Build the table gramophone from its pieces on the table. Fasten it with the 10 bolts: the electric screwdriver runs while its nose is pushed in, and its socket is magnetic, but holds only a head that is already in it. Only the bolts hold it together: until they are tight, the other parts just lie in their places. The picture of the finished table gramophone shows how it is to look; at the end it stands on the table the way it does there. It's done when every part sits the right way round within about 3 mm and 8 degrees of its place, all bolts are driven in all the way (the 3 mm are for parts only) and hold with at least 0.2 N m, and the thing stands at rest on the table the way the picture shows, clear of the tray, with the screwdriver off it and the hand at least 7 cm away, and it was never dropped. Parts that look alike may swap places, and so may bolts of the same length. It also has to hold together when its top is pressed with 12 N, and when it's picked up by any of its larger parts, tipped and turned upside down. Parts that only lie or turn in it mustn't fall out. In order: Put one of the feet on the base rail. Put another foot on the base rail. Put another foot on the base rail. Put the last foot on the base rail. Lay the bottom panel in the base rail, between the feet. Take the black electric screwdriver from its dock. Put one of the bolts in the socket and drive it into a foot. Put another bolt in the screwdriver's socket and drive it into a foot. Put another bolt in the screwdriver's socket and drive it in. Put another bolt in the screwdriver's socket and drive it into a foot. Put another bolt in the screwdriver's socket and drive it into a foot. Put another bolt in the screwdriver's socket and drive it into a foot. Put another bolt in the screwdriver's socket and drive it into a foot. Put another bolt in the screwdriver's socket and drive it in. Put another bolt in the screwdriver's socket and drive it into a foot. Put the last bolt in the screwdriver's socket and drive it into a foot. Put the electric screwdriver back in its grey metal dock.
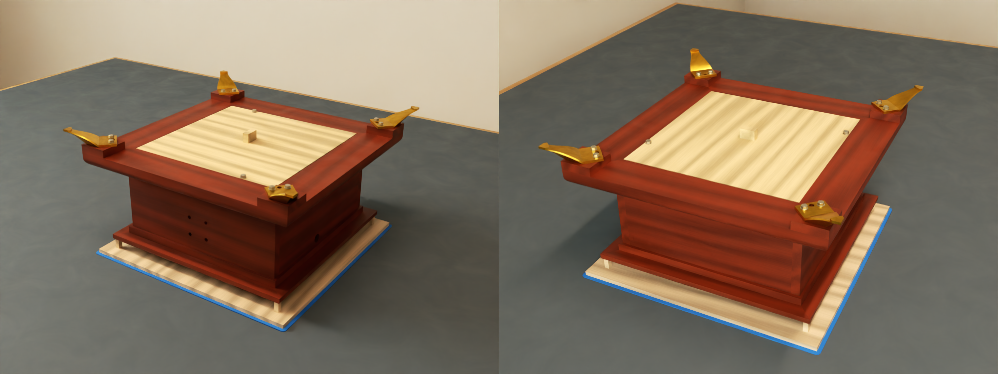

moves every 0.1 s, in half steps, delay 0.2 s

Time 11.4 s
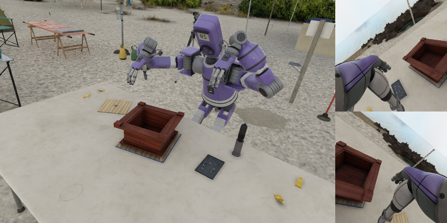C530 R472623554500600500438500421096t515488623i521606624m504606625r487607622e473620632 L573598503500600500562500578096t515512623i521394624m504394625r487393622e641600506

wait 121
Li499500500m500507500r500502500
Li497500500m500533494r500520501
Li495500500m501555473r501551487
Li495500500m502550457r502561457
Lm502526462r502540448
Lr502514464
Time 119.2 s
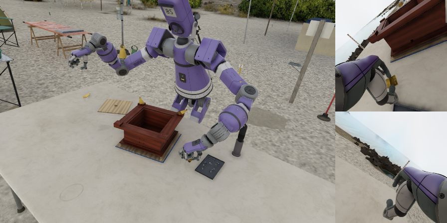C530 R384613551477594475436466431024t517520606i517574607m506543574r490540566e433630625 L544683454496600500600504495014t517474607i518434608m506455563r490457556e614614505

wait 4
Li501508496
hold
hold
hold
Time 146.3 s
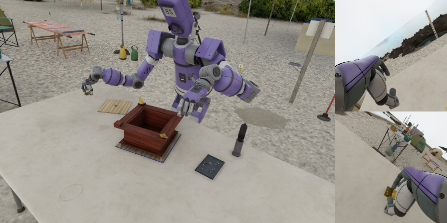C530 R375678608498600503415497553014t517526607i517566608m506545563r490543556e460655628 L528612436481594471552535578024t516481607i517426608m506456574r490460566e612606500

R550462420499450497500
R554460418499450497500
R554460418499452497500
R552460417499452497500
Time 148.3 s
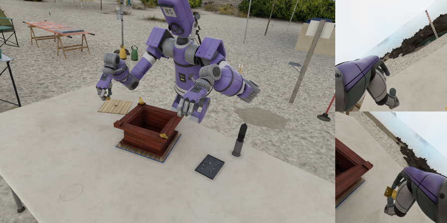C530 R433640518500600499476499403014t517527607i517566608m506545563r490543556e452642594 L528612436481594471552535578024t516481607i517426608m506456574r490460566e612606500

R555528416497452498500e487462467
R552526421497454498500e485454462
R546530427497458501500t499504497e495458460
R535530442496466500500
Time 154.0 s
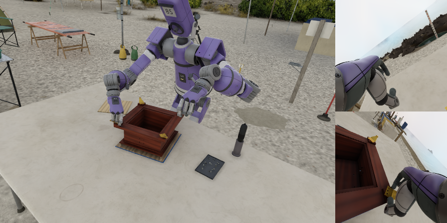C530 R453656486493600493539496408015t516526606i517566608m506545563r490543556e451630580 L528612436481594471552535578024t516481607i517426608m506456574r490460566e612605500

Rt500495500m500498507r500499505
Rt501496500i500505500m500499508r500499506
Ri500501500m500500506r500499506
Rt501500500i500499500m500501505r500499505
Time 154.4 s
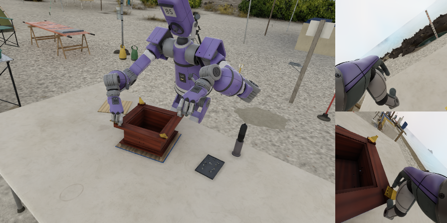C530 R453656486493600493539497408023t516520607i516573608m506543567r490541559e451630580 L528612436481594471552535578024t516481607i517426608m506456574r490460566e612605500

Rt500504500i500495499m500500501r500499502
R500492500t500506499i501494498m500500497r500500497
R497480501t500501500i500501500m500500501r500500501
R490468501t500498500
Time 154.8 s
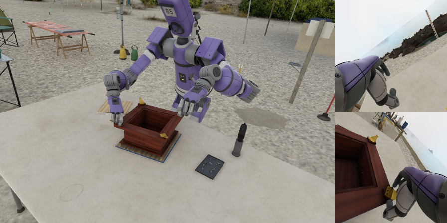C530 R453657486493600493539497408024t516519606i517573607m506544573r490540565e451630580 L528612436481594471552535578024t516481607i517426608m506456574r490460566e612605500

R481460505
R477462508
R483472506
R492484502
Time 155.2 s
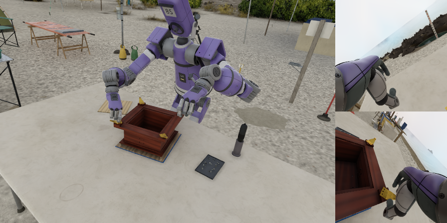C530 R451652486493600493539497408023t516521606i517573607m506543574r490540566e450628579 L528612436481594471552535578024t516481607i517426608m506456574r490460566e612605500

hold
R500500500
hold
hold
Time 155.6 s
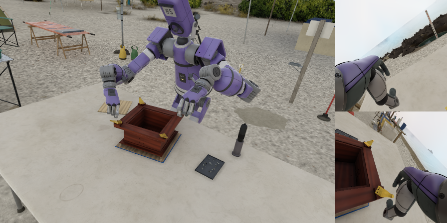C530 R448646487493600493539496408024t516520606i517574607m506544574r490540566e448626579 L528612436481594471552535578024t516481607i517426608m506456574r490460566e612605500

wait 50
R500498504
R495496520502494501500
R491492541503488499500
R485486567503482499500
R483482587503478499500
R479486597504474498500
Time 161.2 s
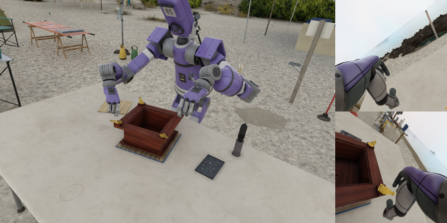C530 R448646490493600494542497409024t516520606i517574607m506544574r490540566e446627582 L529612436481594471552535578024t516481607i517426608m506456574r490460566e612605500

R480494599504472498500
R481512602504470498500
R480528599504470498500
R480538595504472498500
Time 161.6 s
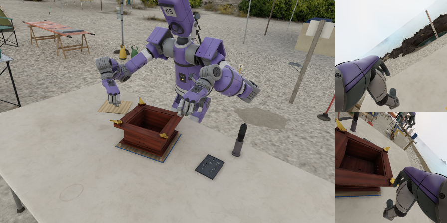C530 R443643512495600494559498419024t516520606i517574607m506544574r490540566e439629596 L528612436480594471552535578024t516481607i517426608m506456574r490460566e612605500

R479544594504472498500
R479546594504472498500
R480548595504472498500
R481550593504472498500
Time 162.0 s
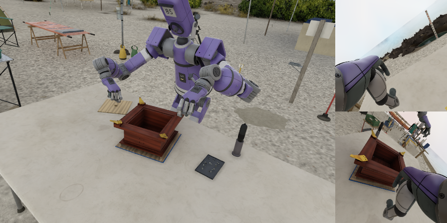C530 R439650533497600495575499434024t516520606i517574607m506544574r490540566e436633612 L528612436480594471552535578024t516481607i517426608m506456574r490460566e612605500

R483552590504472498500
R483552590502472497500
R481552593501472498500
R481552593503472499500
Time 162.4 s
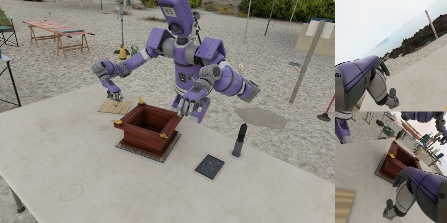C530 R435661553500600496587499451024t516520606i517574607m506544574r490540566e436634628 L528612436480594471552535578024t516481607i517426608m506456574r490460566e612605500

R482548591504474498500e497476563
R482546591504474498500
R483546590503472499500
R484544585503474499500
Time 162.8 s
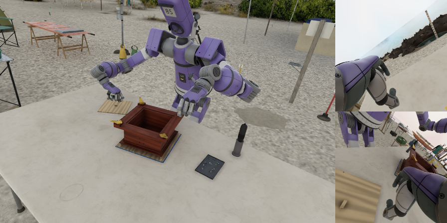C530 R431672573502600497595497470024t516520606i517574607m506544574r490540566e436632643 L528612436481594471552535578024t516481607i517426608m506456574r490460566e612606500

R483540573503478499500
R487532555503484499500
R493520533503490499500
R496508516
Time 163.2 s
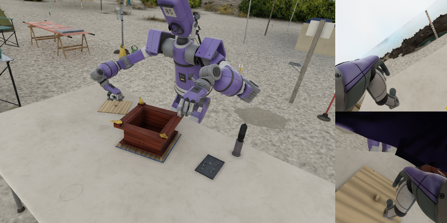C530 R427681591503600499599497489024t516520606i517574607m506544574r490540566e437628653 L528612436480594471552535578024t516481607i517426608m506456574r490460566e612606500

R500502504500498500500
R500500500
hold
hold
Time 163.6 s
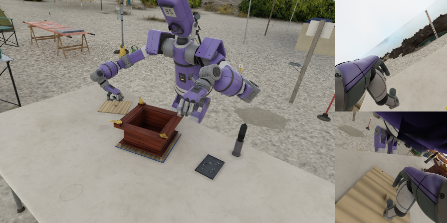C530 R426684596504600500600496494024t516520606i517574607m506544574r490540566e437627654 L528612436481594471552535578024t516481607i517426608m506456574r490460566e612606500

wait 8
R500502500t500502500i500497500
R500512500t500504500i500496500
R501524498500502500500
R501526498t500500501i500499500
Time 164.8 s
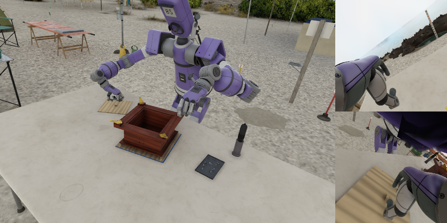C530 R426684596504600500600496494022t516521606i517572607m506544574r490540566e437627654 L528612436481594471552535578024t516481607i517426608m506456574r490460566e612606500

R503522499t500502500i500497499m500500499r500500499
R500520500t501505499i501495498m500500497r500500497
R500518500t501507498i501493498
R500516500t500499500i499502501m500500501r500500501
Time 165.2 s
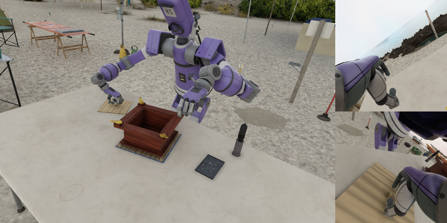C530 R427689596504600500600496493018t516523607i517570607m506544574r490540566e438629653 L528612436481594471552535578024t516481607i517426608m506456574r490460566e612606500

R500512500t500497501i499504502
R500508500
Rr500500501
hold
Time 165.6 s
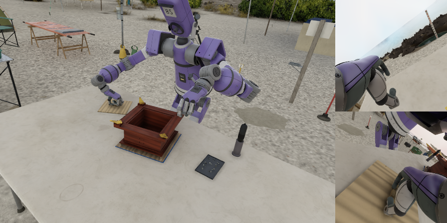C530 R427692596504600500600496493015t517526606i517568607m506543573r490540565e439631652 L528612436481594471552535578024t516481607i517426608m506456574r490460566e612606500

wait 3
R500502500
hold
R501504498
hold
R500502500
hold
hold
Rt500504501i501495500
hold
R500504500t500504500i500495500
Rt500503500i500495500
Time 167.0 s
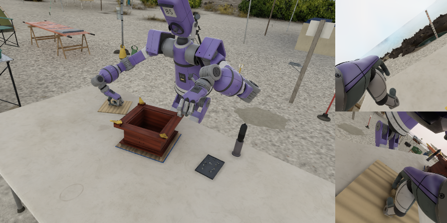C530 R427693596504600500600496493016t517525606i517568608m506544574r490540566e439631652 L529612436481594471552535578024t516481607i517426608m506456574r490460566e612606500

Ri500495500
R502502501t500502500i500495500
Rt500503500i500501500
Rt500504500
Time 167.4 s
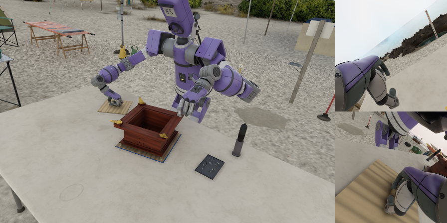C530 R427693596504600500600496493008t517529606i518562608m506543574r490540566e439631652 L529612436481594471552535578024t516481607i517426608m506456574r490460566e612606500

Rt501500500i500498499
Rt501502499i501493498m500500498r500500498
Rt501505497i502490496m500500497r500500497
Rt501507497m500500497r500500497
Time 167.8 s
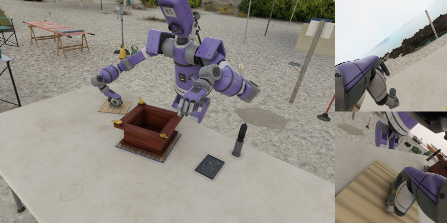C530 R426693596504600500600496493006t517532606i518562608m506544574r490540566e439631652 L528612436481594471552535578024t516481607i517426608m506456574r490460566e612606500

Rt501508497i502491496m500500497r500500497
Rm500500497r500500497
Ri501490496m500500497r500500497
Rt500507497m500500497r500501497
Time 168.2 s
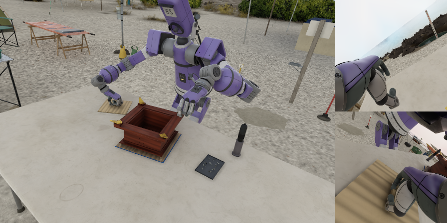C530 R427693595504600500600496493005t518532606i519561608m506544570r490540562e439631652 L529612436481594471552535578024t516481607i517426608m506456574r490460566e612606500

Rm500500497r500501497
Rm500500497r500501497
Rm500500497r500501498
Rm500501498
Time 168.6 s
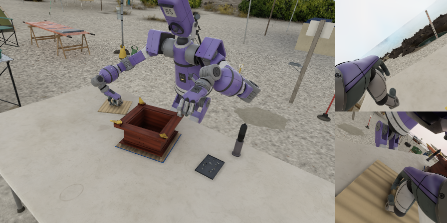C530 R427693596504600500600496493005t517532606i518561608m506544567r490541559e439631652 L529612436481594471552535578024t516481607i517426608m506456574r490460566e612606500

Rr500501499
Rm500501499r500501499
hold
hold
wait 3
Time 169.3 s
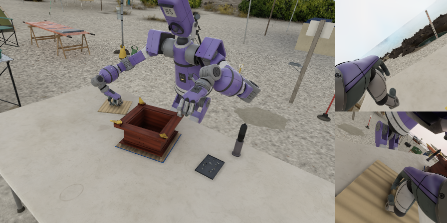C530 R427693596504600500600496493006t517532606i518561608m506545563r490543556e439631652 L529612436481594471552535578024t516481607i517426608m506456574r490460566e612606500

hold
R500498500
R500484500500502500500
R499466497
R502454492500506500500
R505448487500510500500
R512440479500518500500
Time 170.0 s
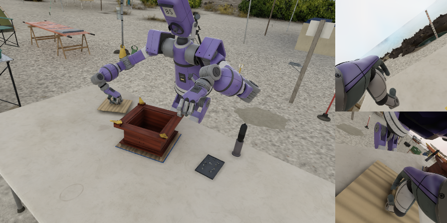C530 R427688595504600500600496491006t517532607i518560609m506545563r490543556e438629653 L528612436481594471552535578024t516481607i517426608m506456574r490460566e612606500

R520430470500526500500
R523428467500530500500
R525430468500530500500e500490512
R522428469498530499500
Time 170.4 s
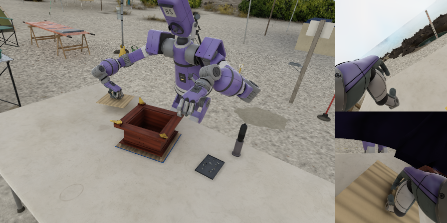C530 R430674590503600500597497476006t517532607i518560609m506545563r490543556e437626656 L528612436481594471552535578024t516481607i517426608m506456574r490460566e612606500

R522426469498530499500
R522428469500530500500
R523430467500532500500
R522428466498532499500
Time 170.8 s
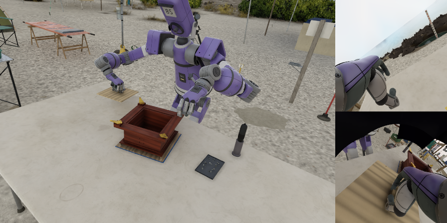C530 R434660584502600499590498457006t517532607i518560609m506545563r490543556e437623658 L528612436481594471552535578024t516481607i517426608m506456574r490460566e612606500

R522430466497530501500
R526436462498530499500
R532442456498532499500
R537460447498534499500
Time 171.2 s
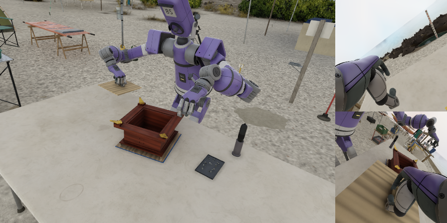C530 R440643576500600498576498435006t517532607i518560609m506545563r490543556e434619658 L528612436481594471552535578024t516481607i517426608m506456574r490460566e612606500

R539478439498532499500
R543488433498532499500
R543496433498530499500
R546498432497530501500
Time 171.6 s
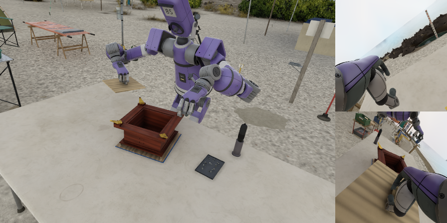C530 R447636566500600497560498420006t518532607i518560609m506545563r490543556e431619651 L528612436481594471552535578024t516481607i517426608m506456574r490460566e612606500

R548500433497530501500
R547502434498530499500
R548502433498532499500
R547502430497532501500
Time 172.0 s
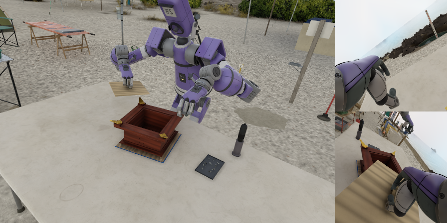C530 R458636549499600497538497408006t518532607i518560609m506545563r490543556e430625636 L528612436481594471552534578024t516481607i517426608m506456574r490460566e612606500

R546504432497530501500
R549506431496530500500
R548508433496530500500
R549512431498532499500
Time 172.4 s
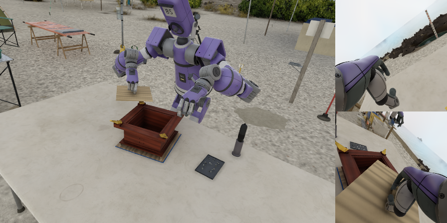C530 R468636534499600496516496401006t518532607i518560609m506545563r490543556e433630616 L528612436481594471552534578024t516481607i517426608m506456574r490460566e612606500

R547518430498532499500
R545524434498530499500
R543528437497530501500
R542530439497530501500
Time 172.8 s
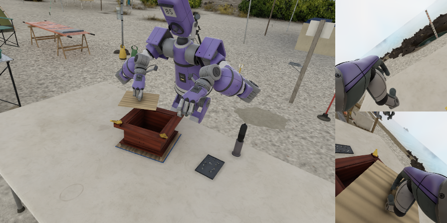C530 R479639519498600494492494400006t518532607i518560609m506545563r490543556e442634598 L528612436481594471552534578024t516481607i517426608m506456574r490460566e612606500

R540532442498530499500e544502447
R535536446498526499500e533494454
R526536459499520502500
R516536477500512500500
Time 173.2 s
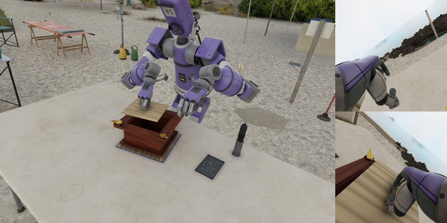C530 R488646506497600494470493405006t518532607i518560609m506545563r490543556e453636584 L529612436481594471552534578024t516481607i517426608m506456574r490460566e612606500

R505530491
R498518499
hold
hold
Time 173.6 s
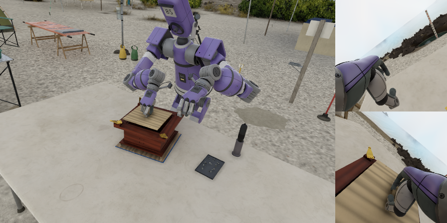C530 R490653501497600494463493407006t518532607i518560609m506545563r490543556e458637581 L528612436481594471552535578024t516481607i517426608m506456574r490460566e612606500

hold
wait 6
R503504502497500501500t500507496
R511512504
R515518506497498501500
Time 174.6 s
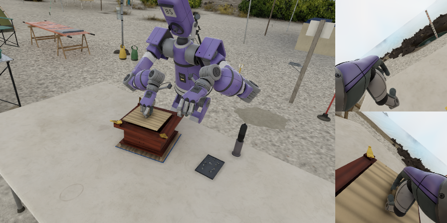C530 R490653501497600493463493407006t518532607i518560609m506545563r490543556e458638581 L528612436481594471552535578024t516481607i517426608m506456574r490460566e612606500

R512518507
R507514504
R507510504
R510506503i502490494
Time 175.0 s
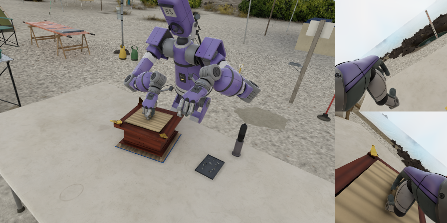C530 R492657502496600492464491407006t517532607i518560609m506545563r490543556e458640583 L529612436481594471552535578024t516481607i517426608m506456574r490460566e612606500

R511504504
R509504505501500498500
R503504502504500498500
R503504502506500497500
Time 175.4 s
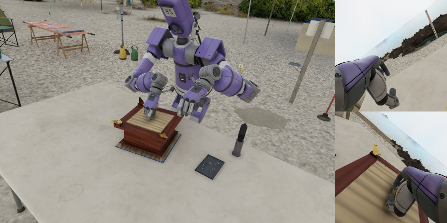C530 R494658503496600492464491407005t517532606i518560609m506545563r490543556e459641584 L528612436481594471552535578024t516481607i517426608m506456574r490460566e612606500

R502504501506500497500
R502506501
R500504500
R499506502502500501500t501507497i501491496
